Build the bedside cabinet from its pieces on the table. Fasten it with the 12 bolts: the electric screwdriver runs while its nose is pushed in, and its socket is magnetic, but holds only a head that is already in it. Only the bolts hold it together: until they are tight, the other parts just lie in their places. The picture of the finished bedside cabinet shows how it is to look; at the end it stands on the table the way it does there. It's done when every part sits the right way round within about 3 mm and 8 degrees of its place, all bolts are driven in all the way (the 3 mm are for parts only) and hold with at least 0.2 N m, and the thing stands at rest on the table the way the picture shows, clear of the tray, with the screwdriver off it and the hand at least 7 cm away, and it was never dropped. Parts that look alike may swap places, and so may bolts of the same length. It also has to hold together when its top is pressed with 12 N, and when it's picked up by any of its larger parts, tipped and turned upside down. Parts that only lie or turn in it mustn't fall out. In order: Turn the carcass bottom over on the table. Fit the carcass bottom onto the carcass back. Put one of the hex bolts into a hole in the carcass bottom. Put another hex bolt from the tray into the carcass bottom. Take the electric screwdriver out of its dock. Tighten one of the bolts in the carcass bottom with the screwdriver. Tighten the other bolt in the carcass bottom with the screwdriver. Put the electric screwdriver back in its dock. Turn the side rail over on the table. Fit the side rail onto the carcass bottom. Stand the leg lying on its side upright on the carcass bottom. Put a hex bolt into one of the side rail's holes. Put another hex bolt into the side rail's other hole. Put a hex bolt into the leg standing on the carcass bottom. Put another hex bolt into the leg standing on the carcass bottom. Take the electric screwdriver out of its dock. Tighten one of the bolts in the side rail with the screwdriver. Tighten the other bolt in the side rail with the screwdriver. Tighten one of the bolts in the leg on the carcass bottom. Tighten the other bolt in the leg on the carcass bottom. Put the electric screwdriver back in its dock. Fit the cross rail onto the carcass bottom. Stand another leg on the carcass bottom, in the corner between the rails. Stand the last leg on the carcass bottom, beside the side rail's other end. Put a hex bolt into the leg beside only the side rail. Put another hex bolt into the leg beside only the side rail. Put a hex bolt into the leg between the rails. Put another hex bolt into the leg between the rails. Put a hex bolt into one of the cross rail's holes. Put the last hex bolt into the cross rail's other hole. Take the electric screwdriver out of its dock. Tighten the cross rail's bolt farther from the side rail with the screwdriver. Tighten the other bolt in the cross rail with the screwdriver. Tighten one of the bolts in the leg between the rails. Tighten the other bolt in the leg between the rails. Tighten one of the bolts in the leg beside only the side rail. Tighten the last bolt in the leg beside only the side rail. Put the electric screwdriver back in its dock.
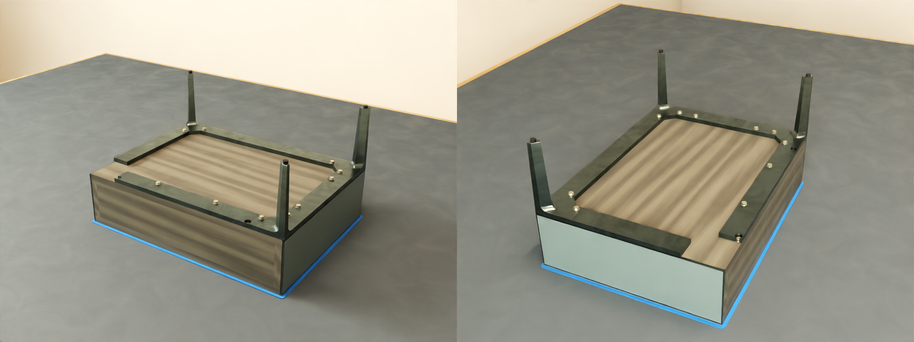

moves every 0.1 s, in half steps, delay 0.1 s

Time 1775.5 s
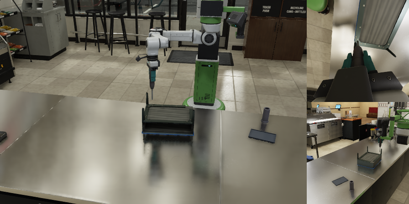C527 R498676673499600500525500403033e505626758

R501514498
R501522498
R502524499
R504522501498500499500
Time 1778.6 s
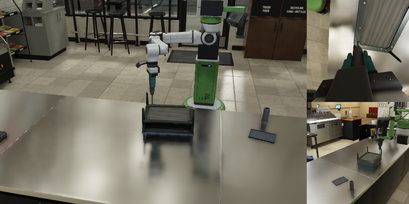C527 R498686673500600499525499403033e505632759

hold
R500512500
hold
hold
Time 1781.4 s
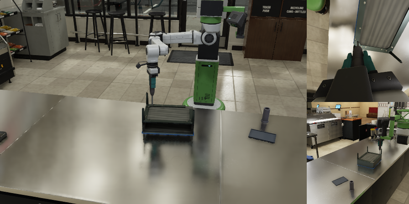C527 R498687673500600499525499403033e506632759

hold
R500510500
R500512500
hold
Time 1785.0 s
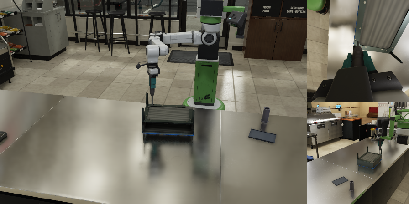C527 R498687673500600500525500403033e505633758

hold
hold
hold
hold
hold
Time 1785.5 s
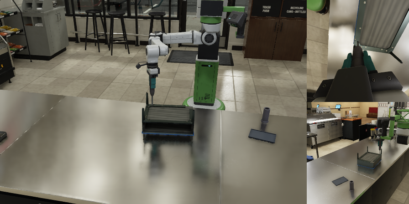C527 R498687673500600500525500403033e505633758

hold
hold
hold
hold
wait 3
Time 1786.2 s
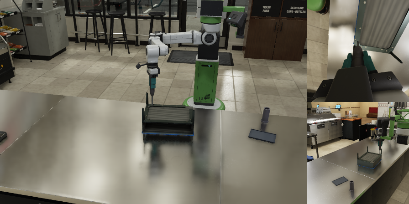C527 R498687673500600500525500403033e505633758

hold
hold
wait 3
R500500500
R500484500
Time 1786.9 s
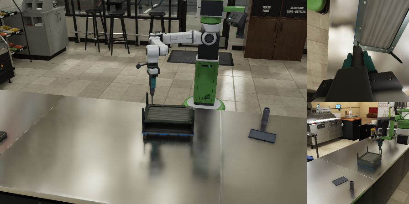C527 R498687673500600500525500403033e505633758

R495464495
R485448488
R477448484e497464479
R475462479
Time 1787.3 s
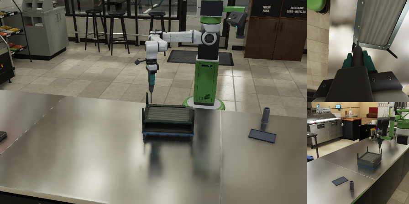C527 R495680671500600499525499403033e505629757

R480478482
R489492489
R493494494499500502500
hold
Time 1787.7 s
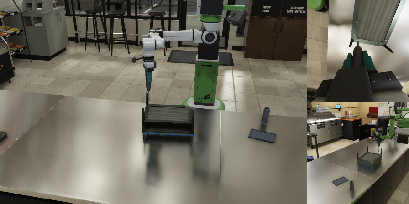C527 R492676668500600499525499403033e505625753

hold
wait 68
R502504501
R501516502
R499524502
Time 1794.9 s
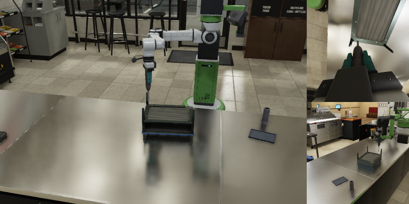C527 R492676667499600499525499403033e505626753

R499526502
R499520502
R499512502
R500506500
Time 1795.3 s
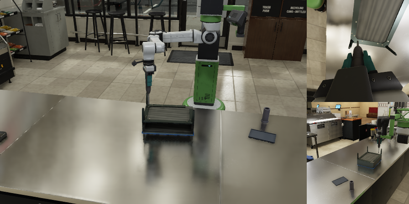C527 R492682668499600499525499403033e505629753

hold
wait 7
R500498500
R500500500
R501502498
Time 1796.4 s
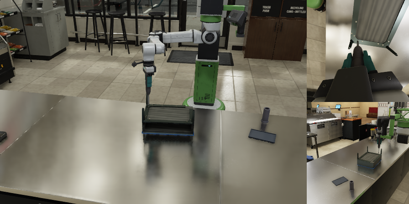C527 R491683668499600499525499403033e505630753

R501504498
R500504500
R499504502
R501502502
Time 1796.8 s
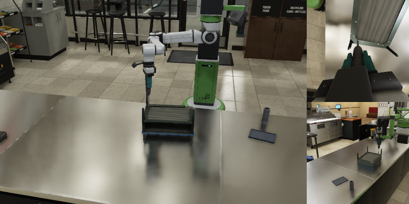C527 R492684667499600499525499403033e505631753

R502502501
R500504500
R500504500
R500506500
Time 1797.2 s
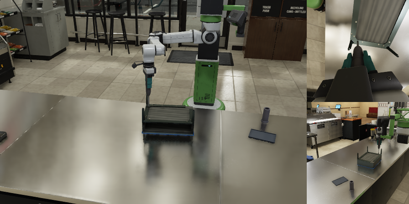C527 R492685668499600499525499403033e505631753

R500508500
R500510500
R500512500
R500512500
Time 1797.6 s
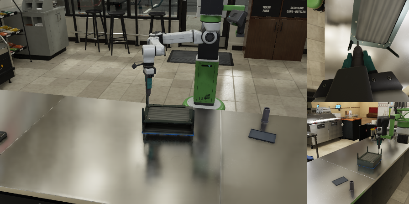C527 R492686668499600499525499403033e505632753

R500512500
hold
R499512502
hold
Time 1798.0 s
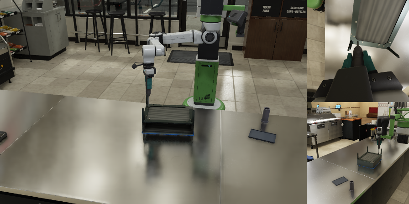C527 R492686668500600499525499403033e505632753

hold
R500512500
hold
R500512500
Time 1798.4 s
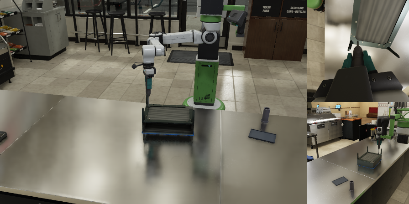C527 R492686668500600499525499403033e505632753

hold
R500512500
hold
hold
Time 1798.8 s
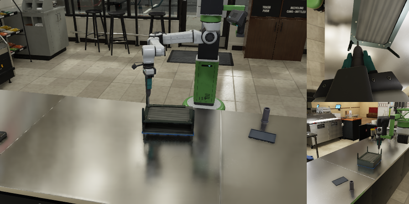C527 R492686668500600499525499403033e505632753

R500512500
hold
R500512500
hold
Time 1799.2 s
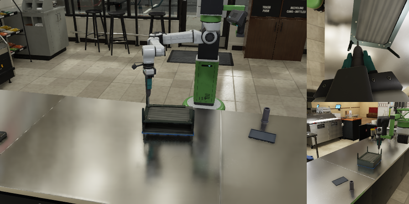C527 R492687668500600499525499403033e505632753

R500512500
hold
R498512499
hold
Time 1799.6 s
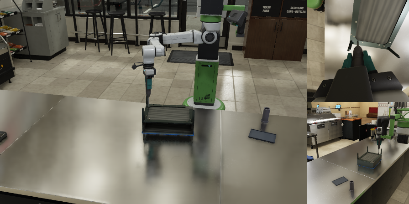C527 R492687668500600499525499403033e505632753

R500512500
hold
hold
R499512502
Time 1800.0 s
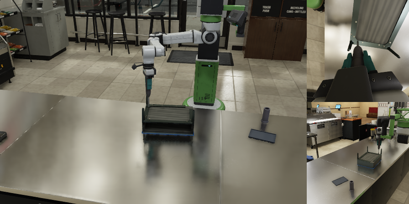C527 R492687668500600499525500403033e505632752

hold
hold
hold
R500512500
